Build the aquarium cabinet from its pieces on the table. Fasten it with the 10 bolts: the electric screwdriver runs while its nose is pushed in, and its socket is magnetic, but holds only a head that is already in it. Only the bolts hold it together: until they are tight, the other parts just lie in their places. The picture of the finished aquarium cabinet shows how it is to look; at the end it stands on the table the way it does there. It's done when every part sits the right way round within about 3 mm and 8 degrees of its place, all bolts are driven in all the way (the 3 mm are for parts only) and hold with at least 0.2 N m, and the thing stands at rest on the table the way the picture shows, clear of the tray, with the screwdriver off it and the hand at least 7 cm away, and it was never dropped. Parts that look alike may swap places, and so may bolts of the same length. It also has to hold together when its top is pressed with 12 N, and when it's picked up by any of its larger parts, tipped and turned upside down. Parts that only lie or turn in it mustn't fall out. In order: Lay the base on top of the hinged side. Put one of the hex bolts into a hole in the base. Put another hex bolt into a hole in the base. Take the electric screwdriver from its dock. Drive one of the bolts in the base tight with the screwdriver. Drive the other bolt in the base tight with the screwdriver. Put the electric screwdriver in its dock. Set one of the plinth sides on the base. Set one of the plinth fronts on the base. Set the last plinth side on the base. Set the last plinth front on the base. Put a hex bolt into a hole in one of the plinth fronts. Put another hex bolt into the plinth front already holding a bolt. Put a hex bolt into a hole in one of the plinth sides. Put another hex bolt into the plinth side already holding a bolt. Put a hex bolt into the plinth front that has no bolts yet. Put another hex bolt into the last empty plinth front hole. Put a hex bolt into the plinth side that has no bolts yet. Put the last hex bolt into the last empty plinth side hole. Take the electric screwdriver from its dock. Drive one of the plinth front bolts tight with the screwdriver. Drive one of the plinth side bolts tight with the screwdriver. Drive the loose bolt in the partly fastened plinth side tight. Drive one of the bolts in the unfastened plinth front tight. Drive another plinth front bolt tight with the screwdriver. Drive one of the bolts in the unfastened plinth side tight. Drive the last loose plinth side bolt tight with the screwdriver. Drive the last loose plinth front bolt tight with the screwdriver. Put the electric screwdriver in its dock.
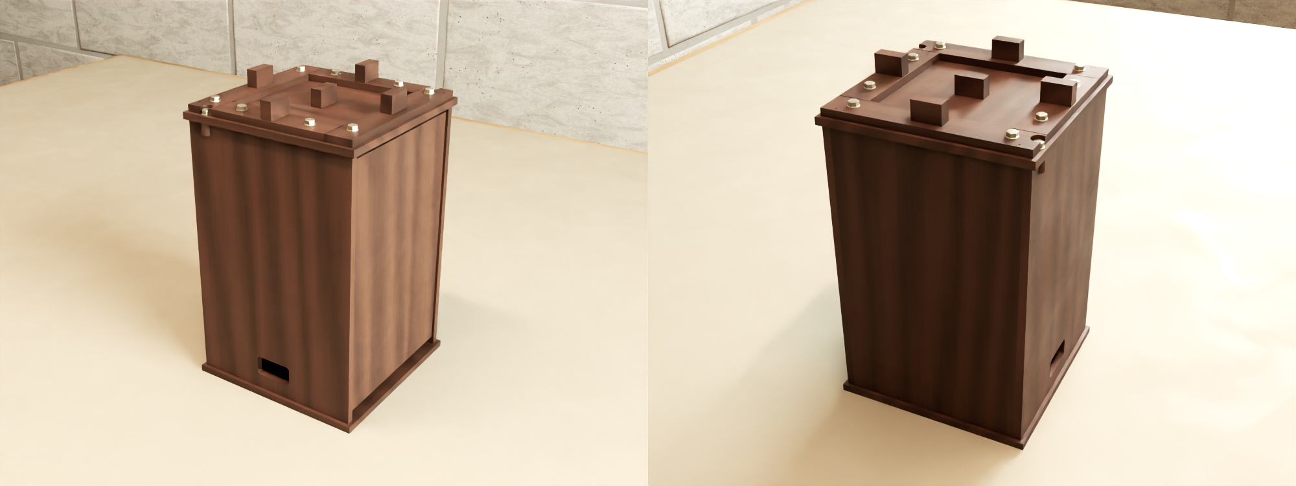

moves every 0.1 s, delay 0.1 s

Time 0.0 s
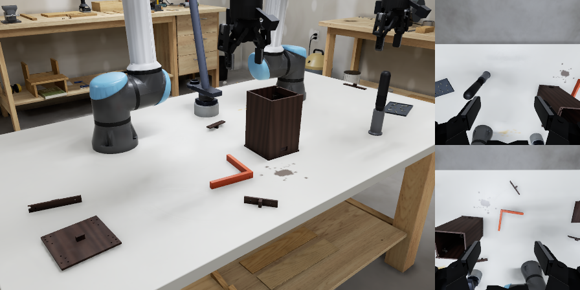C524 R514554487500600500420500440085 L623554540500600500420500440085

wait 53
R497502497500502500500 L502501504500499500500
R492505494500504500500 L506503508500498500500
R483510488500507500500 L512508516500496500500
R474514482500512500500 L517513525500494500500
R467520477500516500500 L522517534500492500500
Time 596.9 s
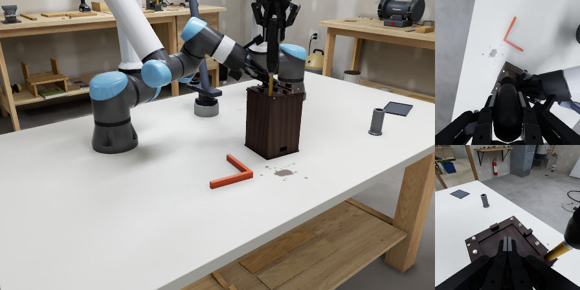C524 R541579541585552493491500400000 L536543525500600500416500555033

hold
hold
hold
hold
hold
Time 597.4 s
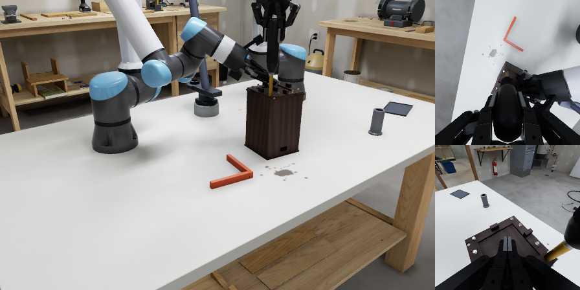C524 R541579541585552493491500400000 L536543525500600500416500555033

hold
hold
hold
hold
hold
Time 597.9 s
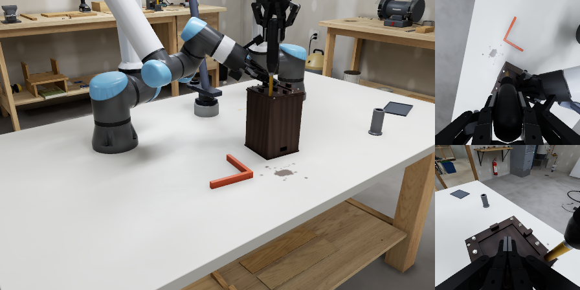C524 R541579541585552493491500400000 L536543525500600500416500555033

hold
L500503500
L500501500
L500498500
L500495499
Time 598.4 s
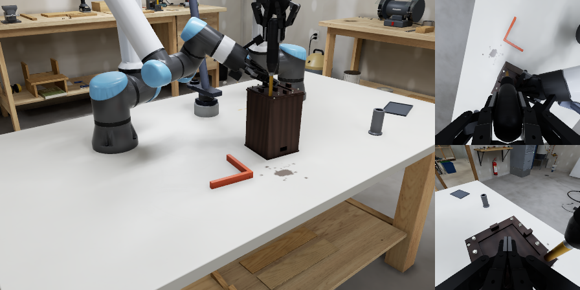C524 R541579541585552493491500400000 L536543525500600500416500555033

L500492499
L500490500
L502491501
L507494502
L512494504
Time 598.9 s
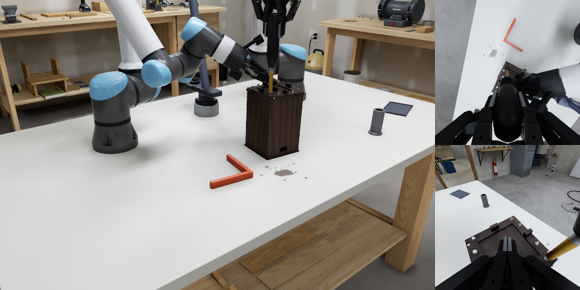C524 R541579541585552493491500400000 L536539525500600500416500555033

L513498504
L513501503
L509502502
L504502501
L501502500
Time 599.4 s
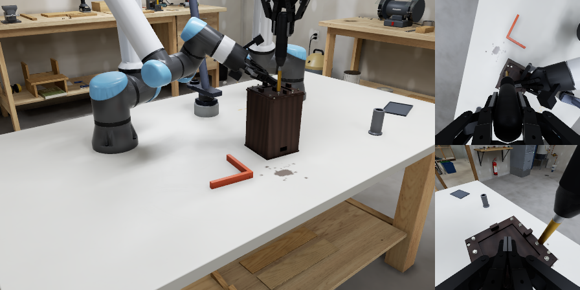C524 R541579541585552493491500400000 L542539526499600500416500555033

L500501500
L500500501
L500501501
L500501500
L500502500
